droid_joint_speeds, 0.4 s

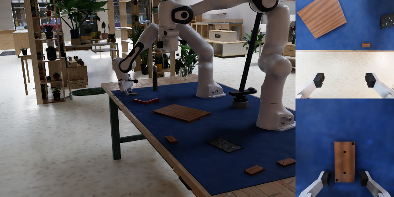R joints -27 46 -2 96 5 58 -177, 584 -647 17, -28 20 -94, 59 81 0, 56. L joints 18 -2 5 112 0 70 23, 565 142 393, -1 0 -100, 0 100 0, 80. Camera 1180 1678 610, -30 -92 -26, -95 32 -3

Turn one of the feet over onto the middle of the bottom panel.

[0.00, 0.00, 0.00, -0.01, 0.00, 0.01, 0.00, 0.37, 0.00, 0.00, 0.00, 0.00, 0.00, 0.00, 0.00, 0.00]
